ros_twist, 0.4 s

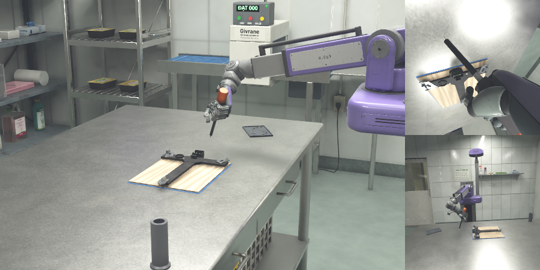R 663 7 155, 56 80 -19, -60 23 -77, 0, tips 36 65 102, 19 31 73, 6 29 74, -9 25 70, -21 27 69. Base. Camera -70 1789 652, 37 -89 -28, -92 -38 -1

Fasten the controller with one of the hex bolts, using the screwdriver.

twist: {linear: {x: 0.071, y: 0.198, z: 0.022}, angular: {x: 0.13, y: 0.43, z: -0.08}}
gripper: {position: 0.000}
thumb: {thumb_x: 0.000, thumb_y: 0.000, thumb_z: 0.000}
index: {index_x: 0.001, index_y: -0.003, index_z: 0.002}
middle: {middle_x: 0.000, middle_y: 0.003, middle_z: 0.000}
ring: {ring_x: 0.000, ring_y: 0.000, ring_z: 0.000}
little: {little_x: 0.000, little_y: 0.000, little_z: 0.000}
cmd_vel: {linear: {x: 0.000, y: 0.000}, angular: {z: 0.000}}
